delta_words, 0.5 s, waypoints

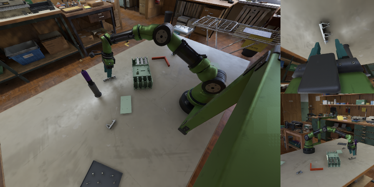R -232 462 509, -23 97 -13, 50 0 -87, 52. Camera 536, 0 81 58, 100 0 0

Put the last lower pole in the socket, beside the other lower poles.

R right 1 down 58 near 1
